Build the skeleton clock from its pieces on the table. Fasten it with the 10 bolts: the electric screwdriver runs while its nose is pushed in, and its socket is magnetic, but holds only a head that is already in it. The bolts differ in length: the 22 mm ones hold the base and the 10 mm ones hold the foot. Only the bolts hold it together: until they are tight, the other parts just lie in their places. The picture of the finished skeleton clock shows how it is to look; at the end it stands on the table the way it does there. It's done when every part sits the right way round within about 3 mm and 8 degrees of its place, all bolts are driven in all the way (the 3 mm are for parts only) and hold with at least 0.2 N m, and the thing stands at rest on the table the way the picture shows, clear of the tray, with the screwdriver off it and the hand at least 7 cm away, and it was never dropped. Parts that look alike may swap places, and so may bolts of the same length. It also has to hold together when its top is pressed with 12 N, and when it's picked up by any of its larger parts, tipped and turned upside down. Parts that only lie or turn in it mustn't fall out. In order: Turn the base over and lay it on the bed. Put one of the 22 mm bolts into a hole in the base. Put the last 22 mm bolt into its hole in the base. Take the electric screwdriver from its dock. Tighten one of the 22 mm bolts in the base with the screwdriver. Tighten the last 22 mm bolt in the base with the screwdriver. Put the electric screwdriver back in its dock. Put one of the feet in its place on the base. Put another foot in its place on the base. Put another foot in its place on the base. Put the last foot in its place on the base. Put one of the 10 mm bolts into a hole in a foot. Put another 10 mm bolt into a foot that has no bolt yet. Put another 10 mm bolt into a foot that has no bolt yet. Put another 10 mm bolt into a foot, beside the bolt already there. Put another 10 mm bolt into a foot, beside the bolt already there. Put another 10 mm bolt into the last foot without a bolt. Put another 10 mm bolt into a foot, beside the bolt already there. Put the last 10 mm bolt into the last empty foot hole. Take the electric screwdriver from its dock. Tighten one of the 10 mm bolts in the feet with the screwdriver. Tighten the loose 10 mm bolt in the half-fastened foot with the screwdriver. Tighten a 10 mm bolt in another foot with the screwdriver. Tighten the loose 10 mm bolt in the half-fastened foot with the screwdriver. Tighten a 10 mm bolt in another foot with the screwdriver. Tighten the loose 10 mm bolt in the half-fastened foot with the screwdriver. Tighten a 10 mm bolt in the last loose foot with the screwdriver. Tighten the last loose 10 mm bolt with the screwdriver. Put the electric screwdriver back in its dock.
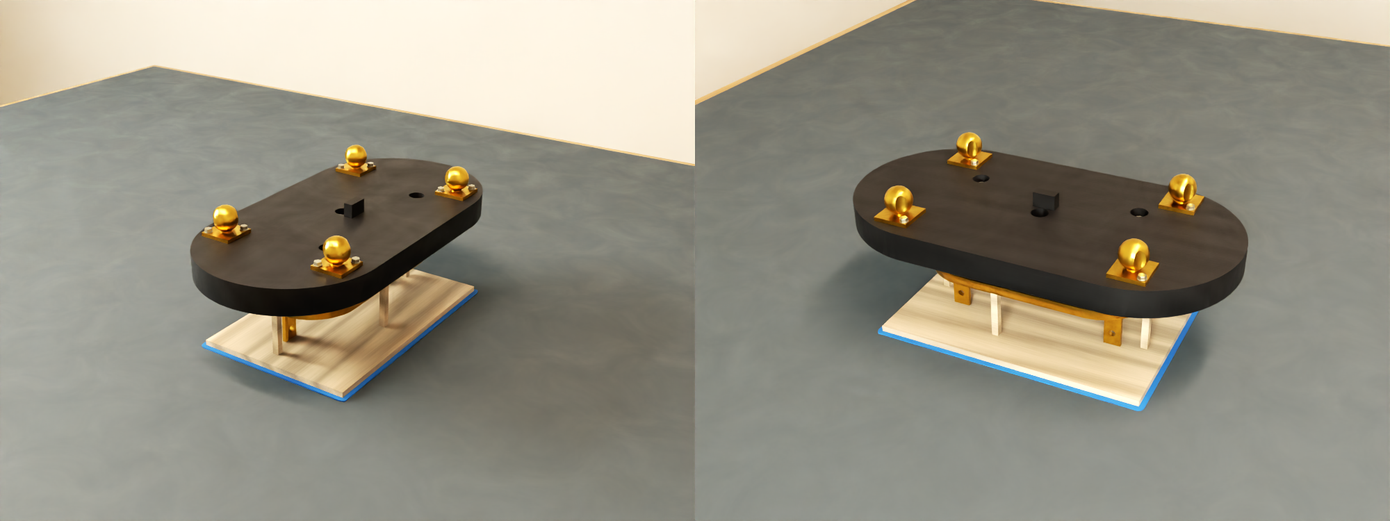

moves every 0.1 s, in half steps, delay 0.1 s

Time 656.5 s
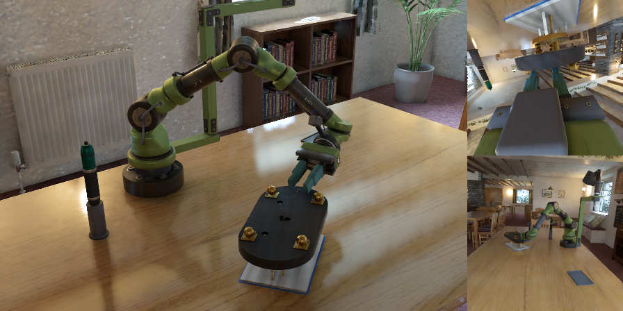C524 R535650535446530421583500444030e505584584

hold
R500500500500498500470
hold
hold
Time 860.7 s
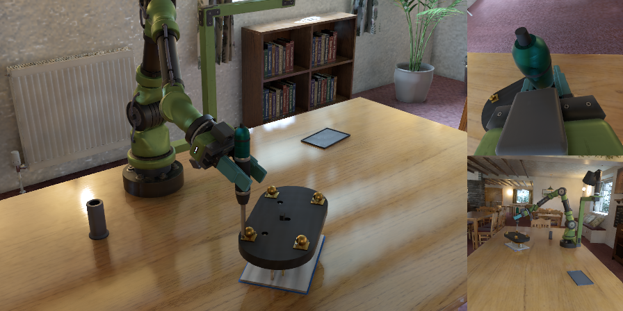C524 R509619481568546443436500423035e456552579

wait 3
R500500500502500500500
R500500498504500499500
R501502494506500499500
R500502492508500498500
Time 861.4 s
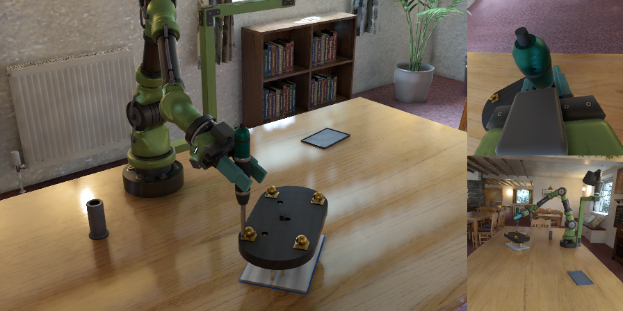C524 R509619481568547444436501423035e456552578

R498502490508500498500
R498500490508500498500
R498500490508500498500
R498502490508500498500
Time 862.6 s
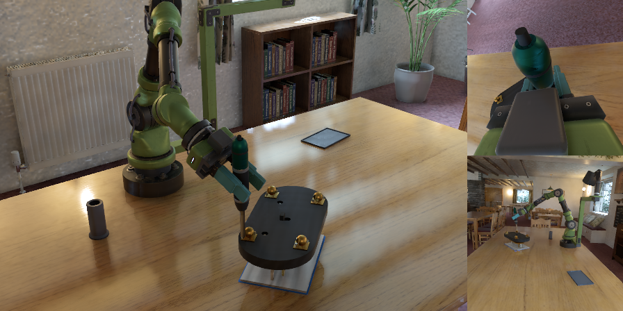C524 R508621475569554452436515425035e460555572

R503500514488500502500
R504498520484500501500
R503498524482500501500
R503498524484500501500
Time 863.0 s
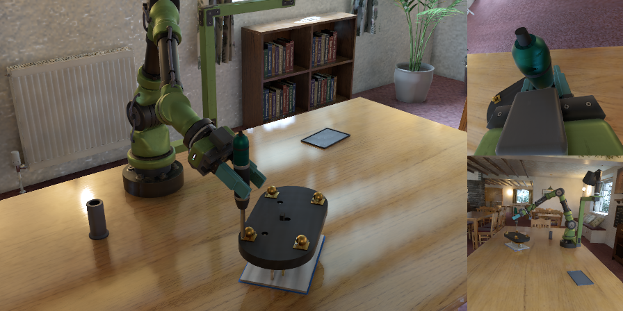C524 R508620478568551447436508424035e458553575

R503500518490500500500
hold
hold
R500506502502498500500
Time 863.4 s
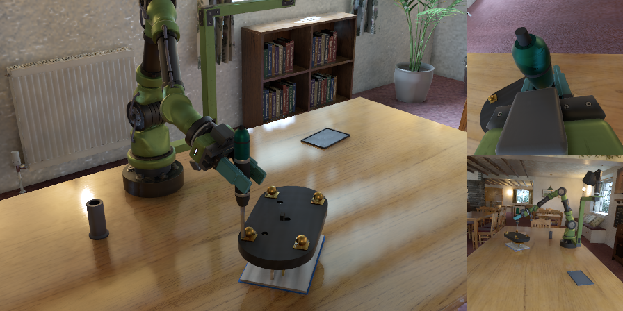C524 R509620481568546443436500423035e456552578

hold
R500508500
R500508500
R500508500
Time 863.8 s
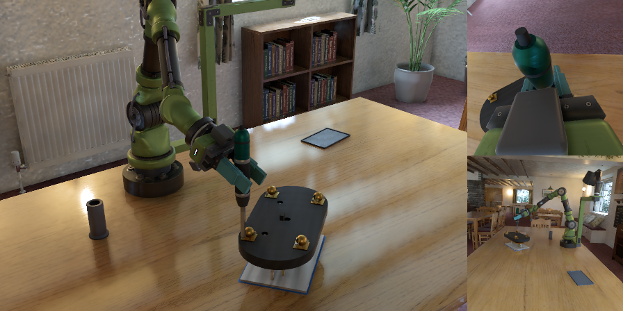C524 R509620481568546443436500423035e457552578

R500508500
R500508500
R500508500
hold
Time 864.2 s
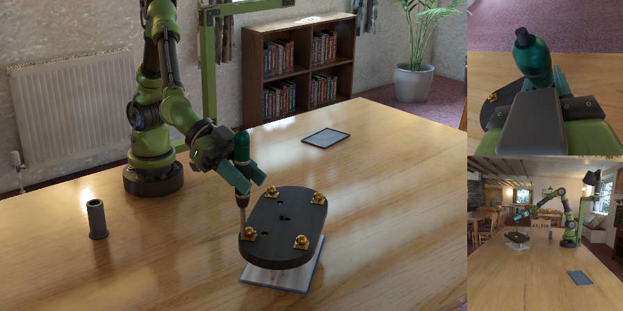C524 R509621481568546444436500423035e457552578

R500508500
hold
R500508498
hold
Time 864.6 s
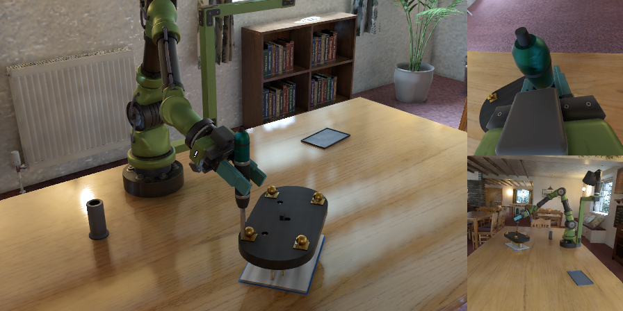C524 R509621482568546444436500423035e457552578

hold
hold
hold
hold
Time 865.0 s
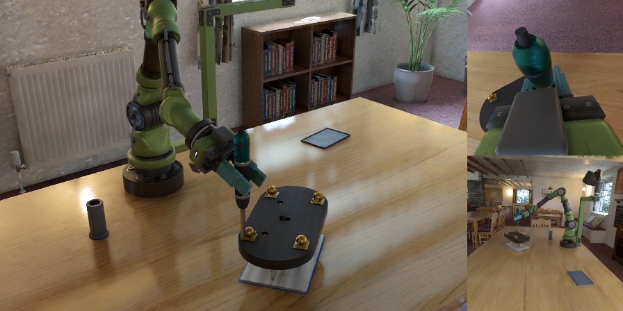C524 R509621481569546444436500423035e457552578

hold
R500506500
hold
hold
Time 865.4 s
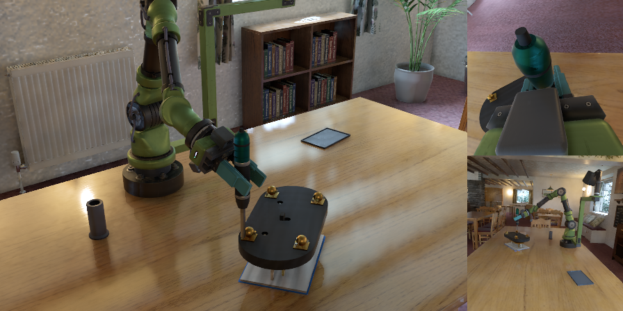C524 R509621481569546444436500423035e457552578

hold
R500508500
hold
hold
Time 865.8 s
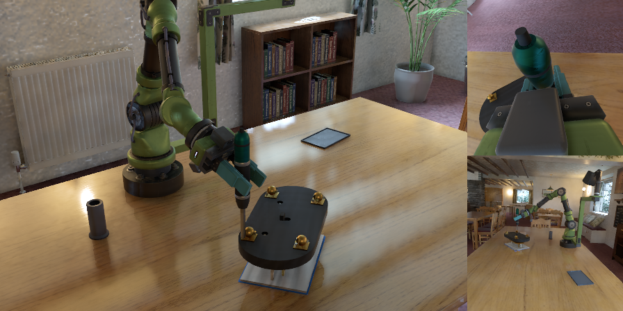C524 R509621481568546444436500423035e457552578

hold
hold
hold
hold
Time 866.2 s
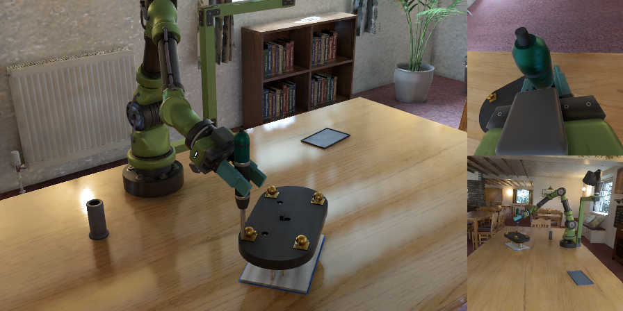C524 R509622482568546444436500423035e457552578

hold
hold
hold
hold
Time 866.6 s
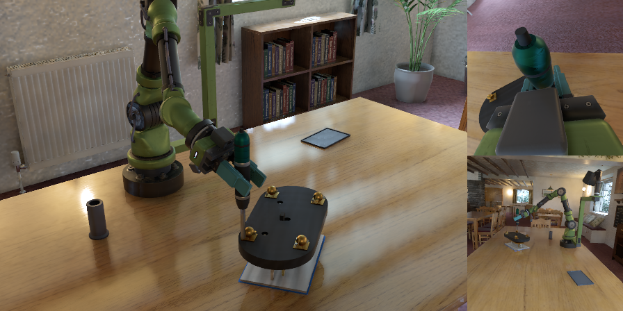C524 R509622482568546444436500423035e457552578

R500508500
hold
hold
hold
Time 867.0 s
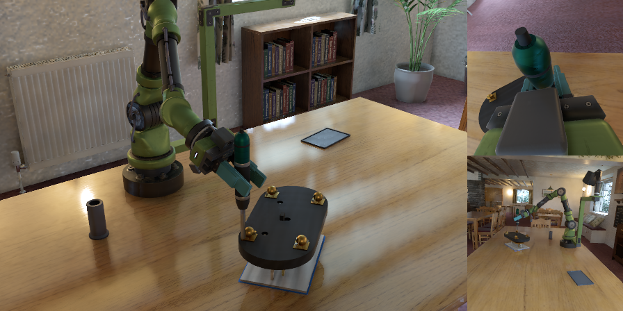C524 R509622482568546444436500423035e457552577

hold
hold
hold
hold
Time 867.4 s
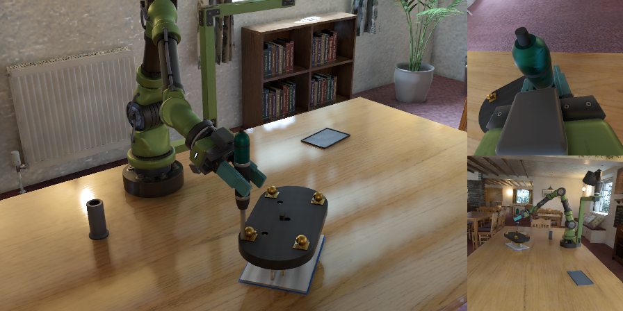C524 R509622482568546444436500423035e457552577

hold
R500508500
hold
hold
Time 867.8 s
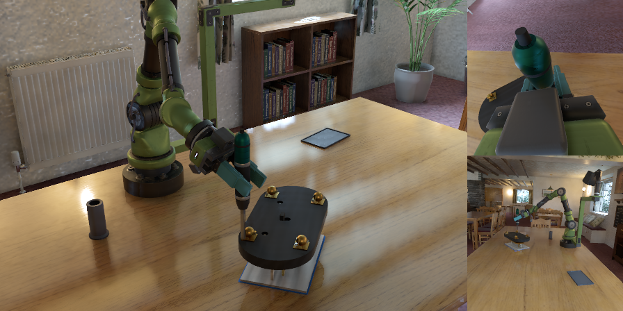C524 R509622482569546444437500422035e457552577

hold
hold
hold
hold
hold
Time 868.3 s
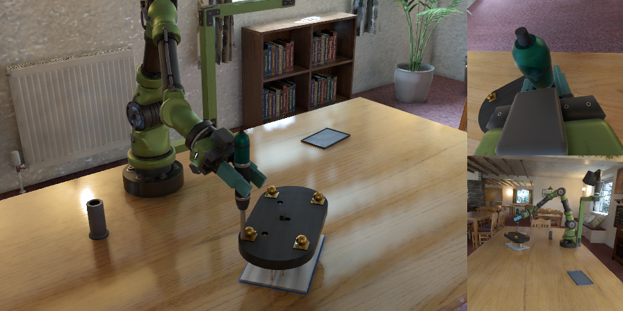C524 R509622482569546444436500423035e457552577

hold
hold
hold
hold
hold
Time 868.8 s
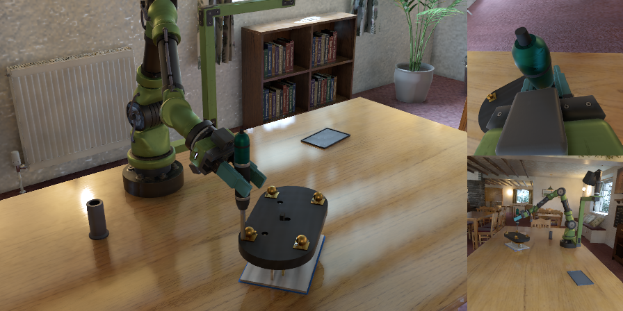C524 R509622482569546444436500423035e457552577

hold
hold
hold
hold
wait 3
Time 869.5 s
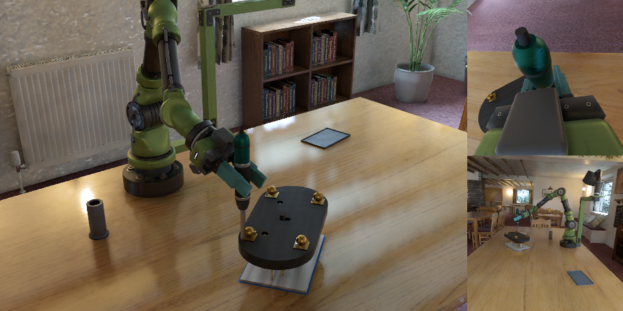C524 R509622482569546444436500423035e457552577

hold
hold
hold
hold
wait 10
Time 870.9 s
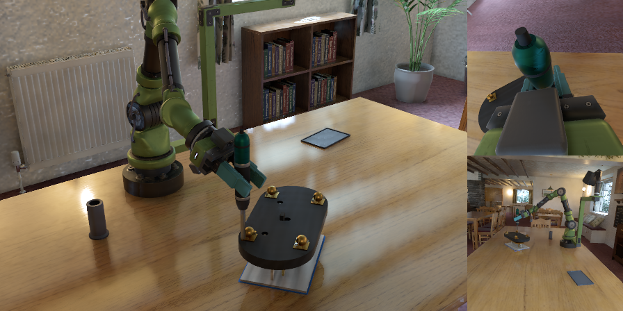C524 R509622482569546444436500423035e457552577

hold
hold
hold
hold
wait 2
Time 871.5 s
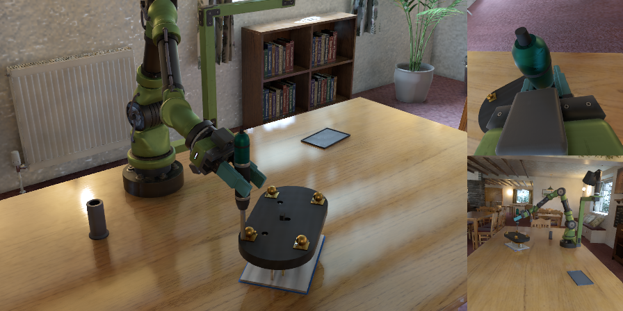C524 R509622482569546444436500423035e457552577

hold
R500506500
R500504500
R500498500
R500492500
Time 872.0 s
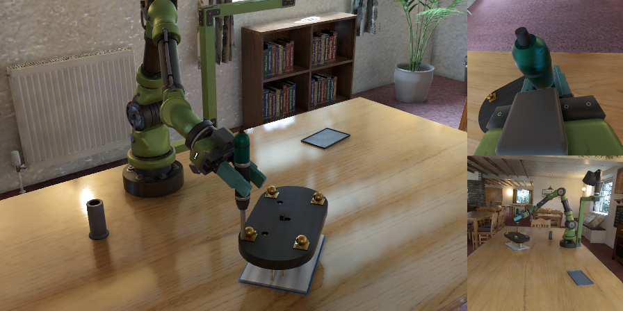C524 R509622482569546444436500423035e457552577

R502484502
R505470503
R509464506
R518470509
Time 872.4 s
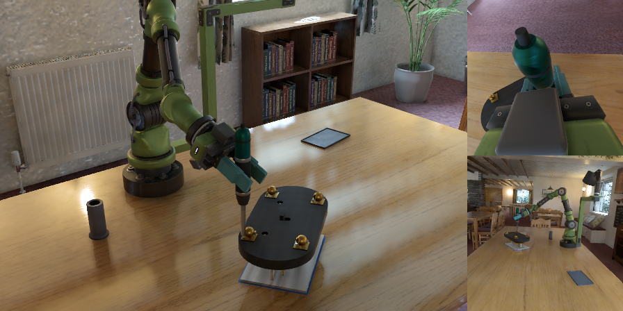C524 R509619482568546443436499423035e456551579

R520480510
R518490511
R518502509
R516512507
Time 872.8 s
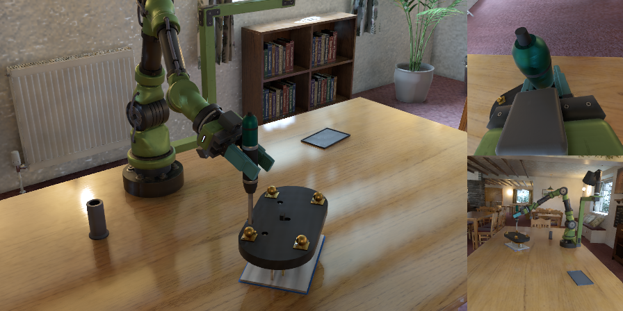C524 R513614484568546444436500423035e454551582

R509518504
R503516504
R500510502
R500506500
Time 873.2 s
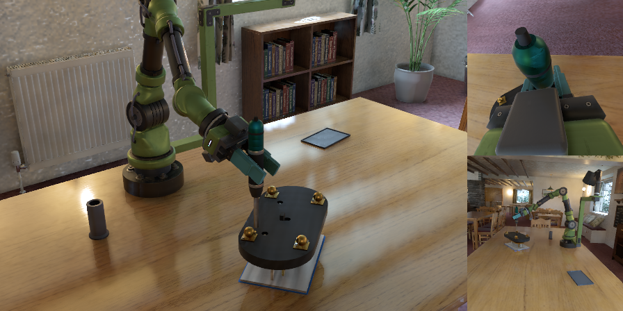C524 R515617485569546444436500423035e456551581

hold
hold
hold
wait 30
R498500500498500500500
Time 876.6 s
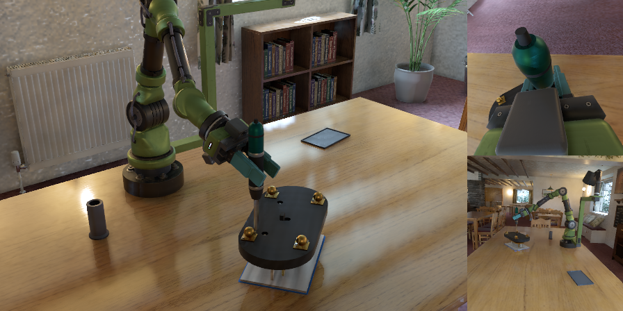C524 R515618485569546444436500423035e456551581

R496500503496500499500
R495500507495500497500
R496500509495500497500
R495500507493500497500
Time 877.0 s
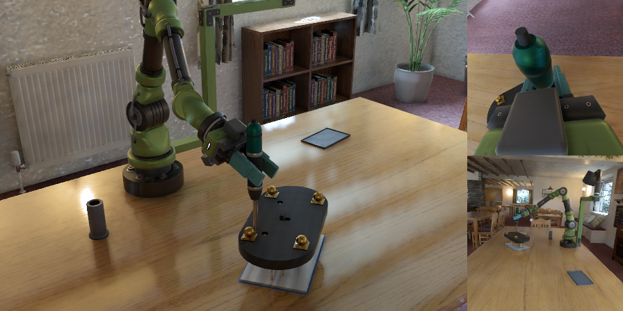C524 R515619486569543442436499423035e456551581

R495500507493500497500
R495502507495500497500
R497502505496500499500
R498504502
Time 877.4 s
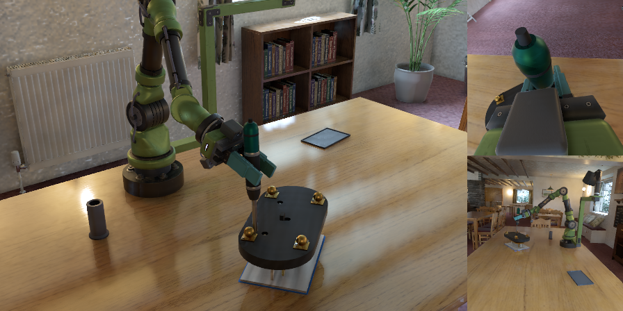C524 R514619487570539441436497423035e455551582

R500504500502500500500
R505506495507500503500
R508508488511500504500
R508508486511500504500
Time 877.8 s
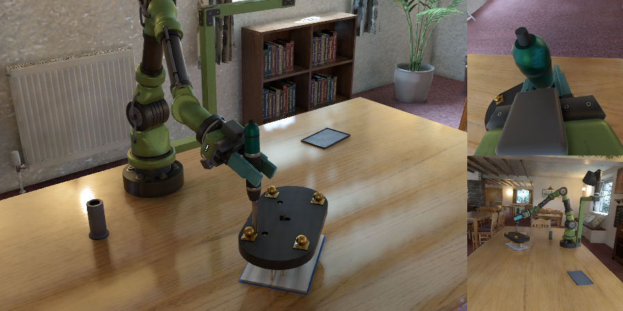C524 R514620487570542441436498423035e456551581

R504506489509500504500
hold
R500506498
R500508500
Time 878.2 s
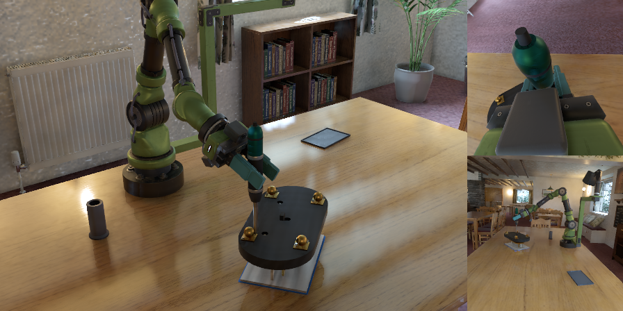C524 R515620485569546444436501423035e457551580

R500508500
R500508500
R500510500
hold
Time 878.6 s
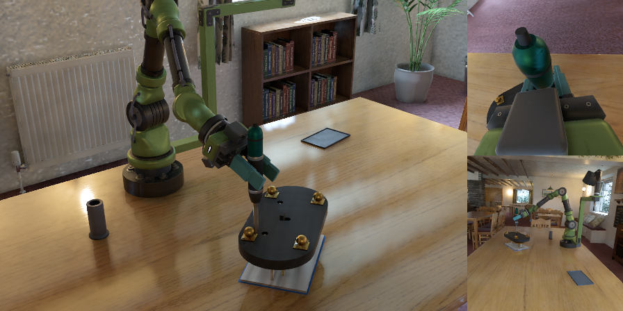C524 R515620485569545443436501423035e457552580

R500510500
R502510502
R502510500
hold
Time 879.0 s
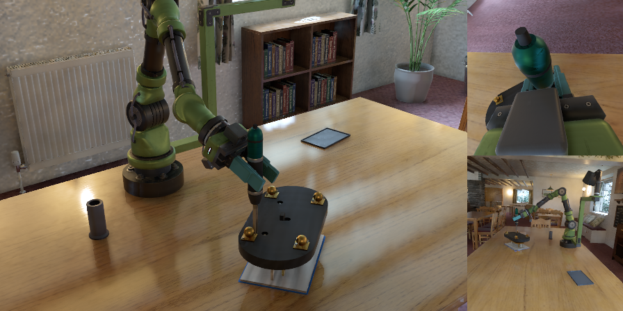C524 R515621485568546443436500423035e457552579

R500508502
hold
R502508502
R502508502
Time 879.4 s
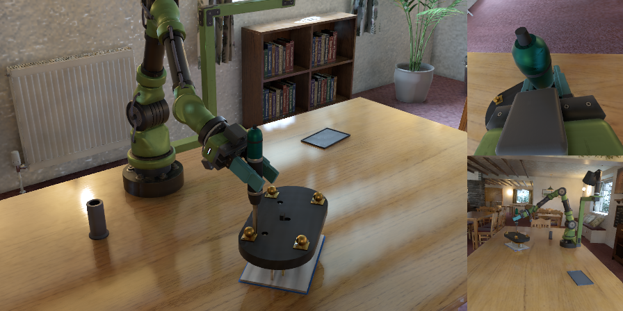C524 R515621485568546443436500423035e457552579

hold
hold
hold
hold
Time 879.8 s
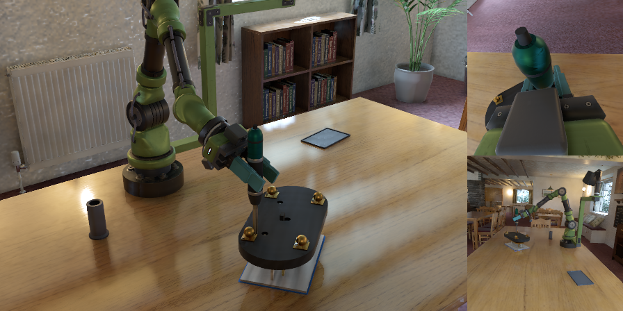C524 R515621485568546443436500423035e457552579

hold
hold
hold
hold
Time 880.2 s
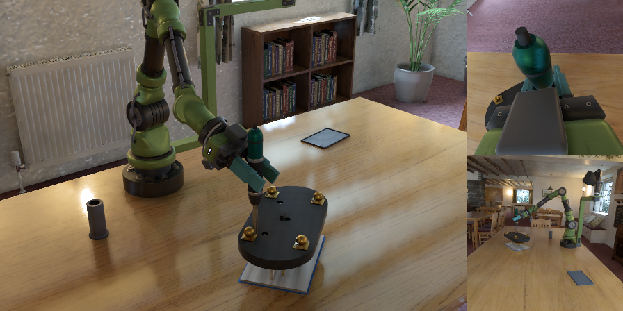C524 R515621485568546443436500423035e457552579

hold
hold
hold
hold
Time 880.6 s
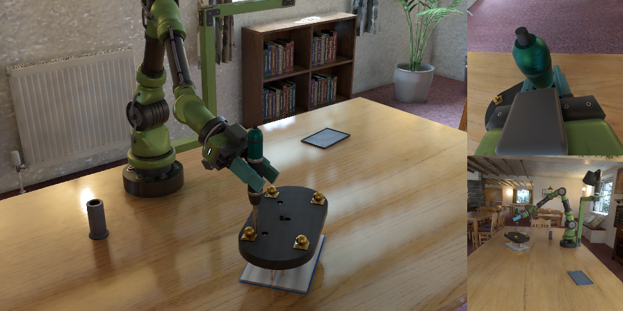C524 R515621485568546443436500423035e457552579

hold
hold
R500508502
hold
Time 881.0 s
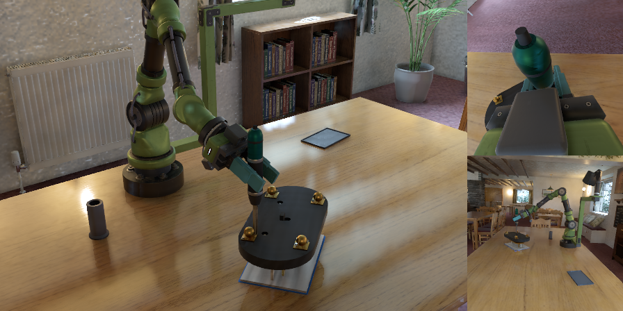C524 R515621485568546443436500423035e457552579

R500508500
R502508500
hold
hold
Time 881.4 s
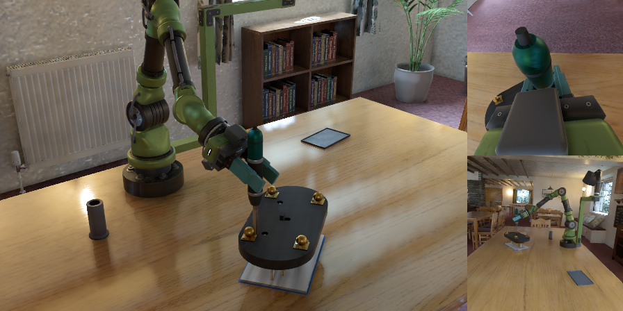C524 R515622485568546443436500423035e458552579

hold
hold
hold
R500508502
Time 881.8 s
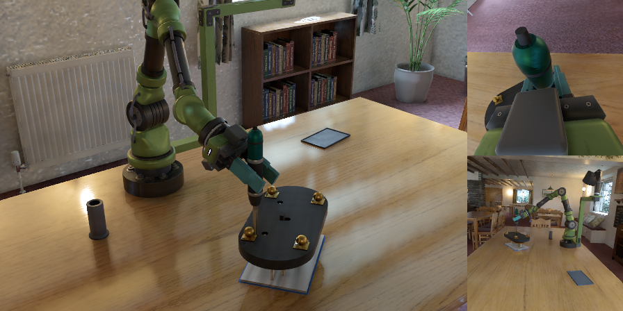C524 R515622485568546443436500423035e458552579

hold
hold
hold
R502508500
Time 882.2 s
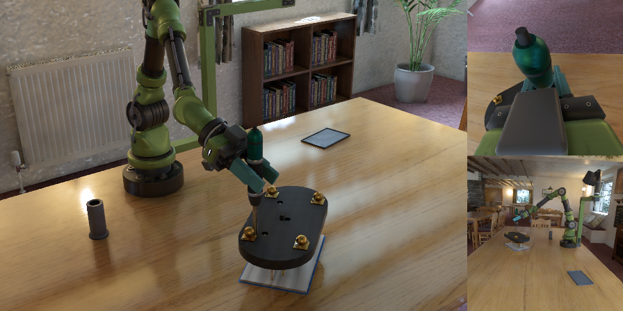C524 R515622485569546443436500423035e458552579

hold
hold
hold
hold
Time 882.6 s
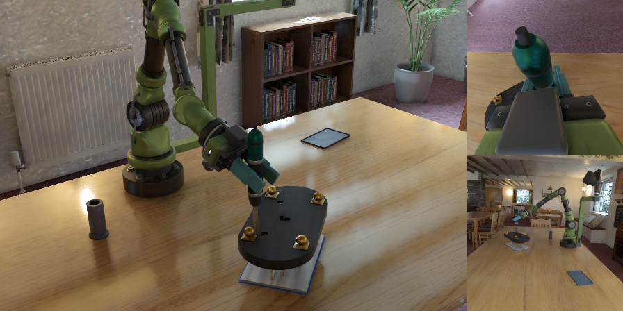C524 R515622485569546443436500423035e458552579

hold
hold
R500508500
hold
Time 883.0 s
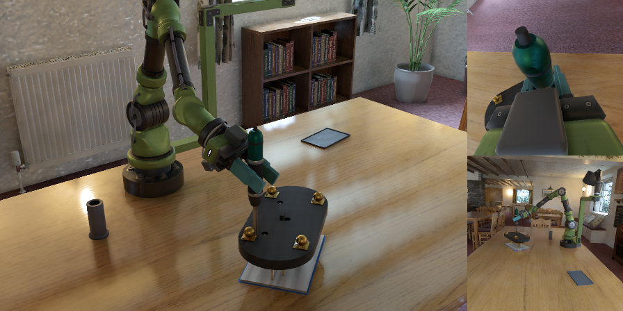C524 R515622485569546444436500423035e458552579

hold
hold
hold
hold
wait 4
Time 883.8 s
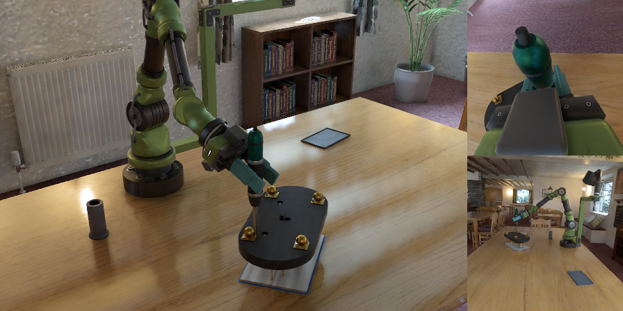C524 R515622485569546443436500423035e458552579

hold
hold
hold
hold
hold
